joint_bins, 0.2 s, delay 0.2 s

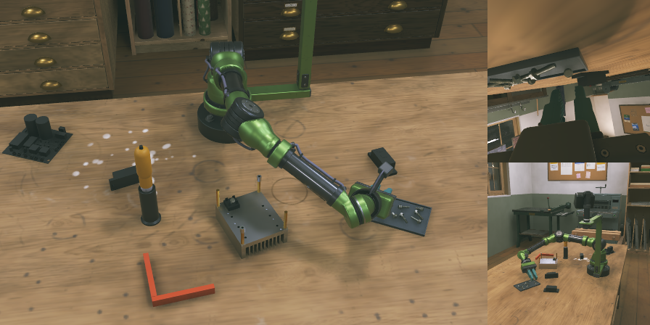R joints 4 80 59 62 -32 96 41, 365 328 44, -69 55 -48, -62 -78 0, 18. Camera 1372 -139 1070, -74 10 -66, 13 99 0

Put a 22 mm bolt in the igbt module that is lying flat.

125 133 125 123 126 132 124 49
